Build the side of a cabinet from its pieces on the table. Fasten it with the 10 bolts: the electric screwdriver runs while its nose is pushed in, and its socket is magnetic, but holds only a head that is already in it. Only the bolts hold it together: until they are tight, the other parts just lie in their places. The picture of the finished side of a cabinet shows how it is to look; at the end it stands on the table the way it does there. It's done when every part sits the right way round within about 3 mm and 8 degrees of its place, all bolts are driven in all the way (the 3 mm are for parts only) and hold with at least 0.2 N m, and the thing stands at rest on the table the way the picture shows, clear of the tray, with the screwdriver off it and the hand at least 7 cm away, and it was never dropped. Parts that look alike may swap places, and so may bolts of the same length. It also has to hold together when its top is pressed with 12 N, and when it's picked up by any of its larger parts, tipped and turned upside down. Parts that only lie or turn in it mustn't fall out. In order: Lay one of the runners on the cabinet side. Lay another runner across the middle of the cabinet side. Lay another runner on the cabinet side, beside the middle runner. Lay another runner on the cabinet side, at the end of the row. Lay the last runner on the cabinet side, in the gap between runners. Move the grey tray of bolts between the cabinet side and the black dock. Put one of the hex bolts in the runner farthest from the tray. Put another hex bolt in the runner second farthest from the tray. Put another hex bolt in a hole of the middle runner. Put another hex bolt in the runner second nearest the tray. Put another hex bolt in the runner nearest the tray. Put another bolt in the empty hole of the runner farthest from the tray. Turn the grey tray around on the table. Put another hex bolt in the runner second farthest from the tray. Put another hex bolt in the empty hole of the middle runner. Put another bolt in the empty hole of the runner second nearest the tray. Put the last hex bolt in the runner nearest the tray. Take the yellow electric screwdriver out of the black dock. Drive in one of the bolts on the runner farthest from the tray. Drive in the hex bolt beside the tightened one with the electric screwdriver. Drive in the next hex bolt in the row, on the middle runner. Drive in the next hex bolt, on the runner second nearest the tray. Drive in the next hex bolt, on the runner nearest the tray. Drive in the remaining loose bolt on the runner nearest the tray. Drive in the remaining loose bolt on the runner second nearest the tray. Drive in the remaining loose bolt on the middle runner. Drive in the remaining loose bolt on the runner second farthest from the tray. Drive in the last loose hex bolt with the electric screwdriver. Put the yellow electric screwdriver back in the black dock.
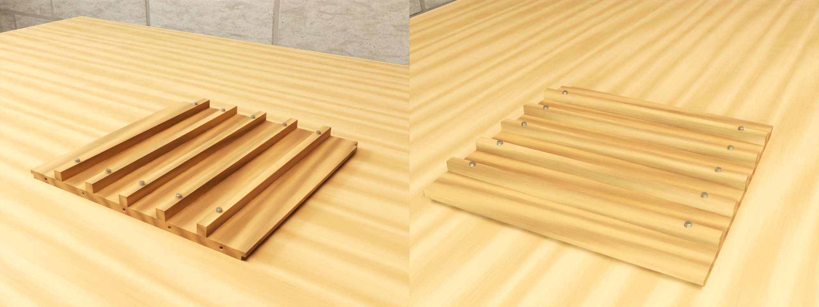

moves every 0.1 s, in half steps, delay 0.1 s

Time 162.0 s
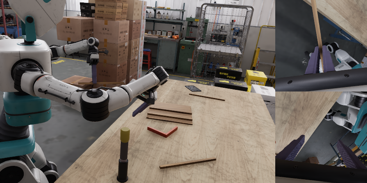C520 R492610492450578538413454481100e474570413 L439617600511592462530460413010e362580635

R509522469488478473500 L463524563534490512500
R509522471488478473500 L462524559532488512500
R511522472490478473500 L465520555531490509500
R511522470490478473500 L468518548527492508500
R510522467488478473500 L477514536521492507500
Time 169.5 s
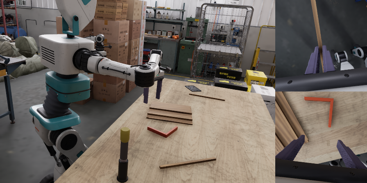C520 R532625558500600499429500430100e514567490 L438624695500600500557500418010e361578695

R497500485500504502500 L515500495500504500500 B520498421
R499502487 L512500494 B520498420
R498502489500502500500 L510500494500502500500 B520498419
R496500493 L507500497 B521499417
R497500495 L505500497 B521499417
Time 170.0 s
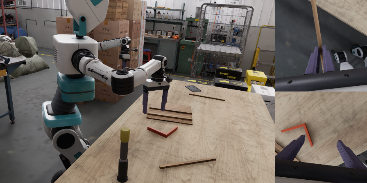C520 R531625521499600500410499457100e492566462 L487624681500600500527500404010e414579705

R499500498 B521498417
B521498418
R500500500 L498500501 B521499420
R503500505 L497500505500500498500 B520499422
R504500507 L494500507 B519499425
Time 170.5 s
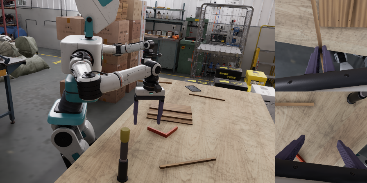C520 R520625488499600500401499487100e463566444 L528624654500600500496500400010e467579699

R505500505500498500500 L495498505500498500500 B518498428
R507500506 L494500507500496500500 B517499432
R511500507500498500500 L493500511 B516499436
R512500509498496500500 L492500517500498500500 B515499440
R514500511500496500500 L492498517500496500500 B514499445
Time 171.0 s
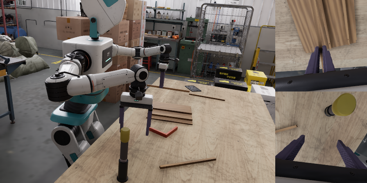C520 R505625466499600500401499512100e439566437 L553624624500600500472500404010e507579683

R518500512500496500500 L492498517500496500500 B513500451
R520498513500494500500 L493500523500494500500 B511500458
R522498513500494500500 L494502525500494500500 B509500464
R522500511500494500500 L492500525500494500500 B507500470
R522500511500494500500e527496500 L490500524500494500500 B506500477
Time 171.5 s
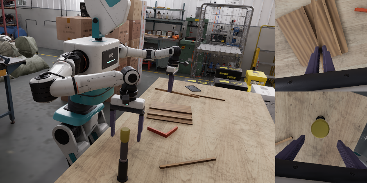C520 R497625456499600500403499523100e427567435 L564624607500600500460500408010e528578671

R524500514500494500500 L492500525498494500500 B504499484
R526500512498494500500 L494500527498494500500 B502500491
R524500512498494500500 L494498527500494500500
R524498514500496500500 L494500525500496500500
R518498510500496500500 L494500519500496500500
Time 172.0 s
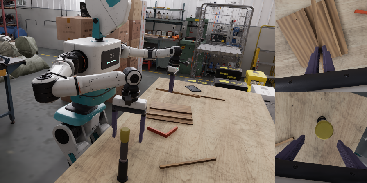C520 R500625456499600500402499522100e429567435 L565624608500600500462500408010e531577671

L496500509
R503500503 L499500504
hold
hold
hold
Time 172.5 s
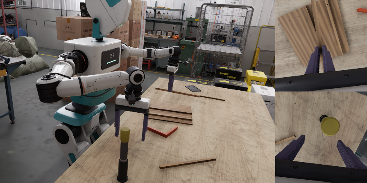C520 R502625457499600500402499521100e432567435 L564624611500600500463500407010e529577674

hold
hold
L500500500
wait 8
L500502502
L499508512500496500500
L500518525500492500500
L499528539500486500500
L497536549500484500500
L499538551500484500500
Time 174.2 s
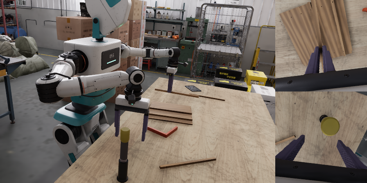C520 R502625457499600500402499521100e432567435 L564628616500600500469500405010e525576678

L501538548500484500500
L501530539500486498500
L500520529500490498500
L499510514
hold
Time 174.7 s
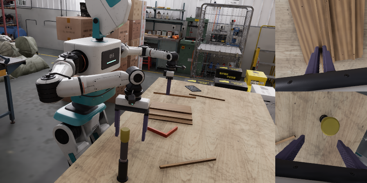C520 R502625457499600500402499521100e432567435 L564637627501600500482500402010e517574686

hold
hold
hold
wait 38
L498512501
L494528501
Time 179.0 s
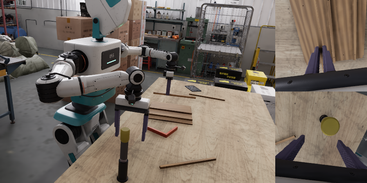C520 R502625457499600500402499521100e432567435 L564637628501600500482500402010e517574686

L492546500
L490558500
L492562500
L494558501
L496546501
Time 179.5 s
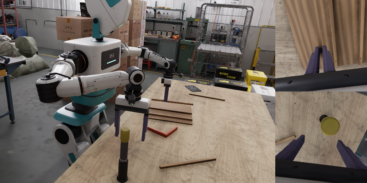C520 R502625457499600500402499521100e432567435 L562652628501600500482500402010e515576686

L500532502500500500500
L502516500
L500506500
hold
hold
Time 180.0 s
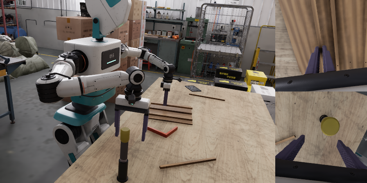C520 R502625457499600500402499521100e432567435 L562658628501600500482500402010e515578686

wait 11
L500506502
L497514503
L498516501
L500514502
L500508500
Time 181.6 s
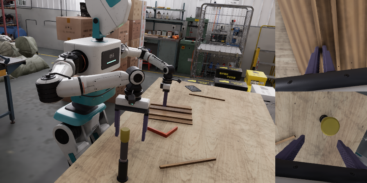C520 R502625457499600500402499521100e432567435 L561660629501600500482500402010e515579686

hold
hold
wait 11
L498500500
hold
L498500500
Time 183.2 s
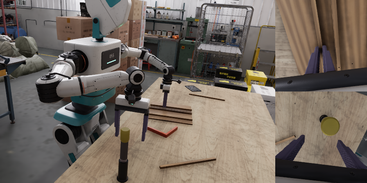C520 R502625457499600500402499521100e432567435 L561661629501600500482500402010e515579686

hold
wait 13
L500502500
L500506498
L500506498
L500504500
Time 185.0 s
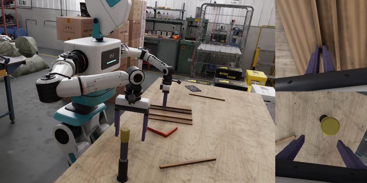C520 R502625457499600500402499521100e432567435 L561662628501600500482500402010e515579686

L500504500
L500506500
L500508500
L500510500
L500500500500500500500
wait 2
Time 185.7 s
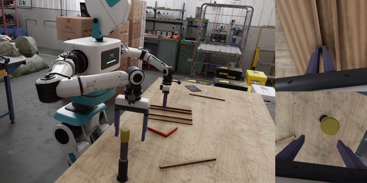C520 R502625457499600500402499521100e432567435 L561662628500600501482501402010e515580686

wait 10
L500500500500500500528
hold
hold
hold
hold
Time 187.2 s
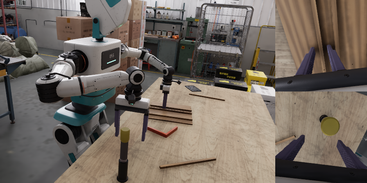C520 R502625457499600500402499521100e432567435 L561662628500600500482501402038e515580686

hold
L500498500
L500492500
L500480500
L500466498
L502450499
L504436501
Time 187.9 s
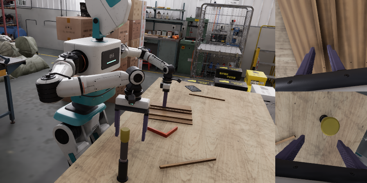C520 R502625457499600500402499521100e432567435 L561658628501600500482501402038e515578686

L500430500
L498428500
L498434500
L498448500
L500468500
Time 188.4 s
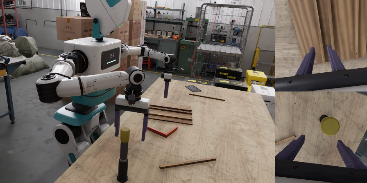C520 R502625457499600500402499521100e432567435 L561639628501600500482501402038e515574687

L500486502
hold
L500500500
hold
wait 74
R502500500500498500460
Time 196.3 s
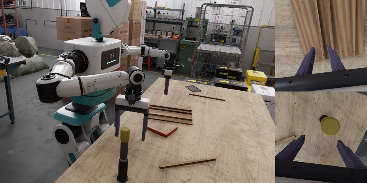C520 R502625457499600500402499521100e432567435 L561635628500600500482501402038e515574687

R505504505500492500460
R509506512500486500460
R516510520500478500500
R521514523500470500460
R523516526500466500474
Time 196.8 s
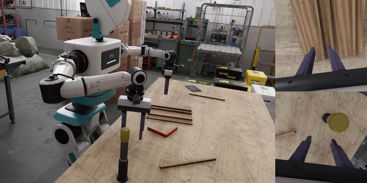C520 R505626461499600499400499507060e435568436 L561635628500600501482501402038e515574687

R522516528500464500500
R524516528500464500500
R526518529500464500500
R526516529500462498500
R524514528500462498500
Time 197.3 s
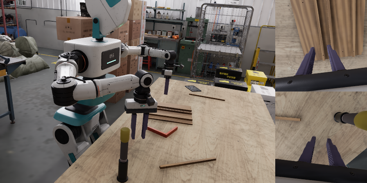C520 R512631468499600499404499473034e443570437 L561635628500600501482501402038e515574687

R524516528500464500500
R524516528500464500500
R526516529500462500500
R526516529500462500500
R526516529500464498500
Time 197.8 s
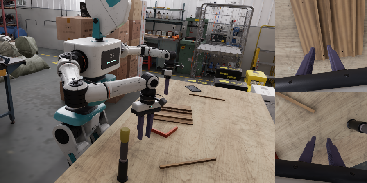C520 R519635476499600499420499440034e452573440 L561635628500600501482501402038e515574687

R524516528500464498500
R524516528500464500500
R526516529500462500500e531500515
R526516529500462498500
R524516528500464498500
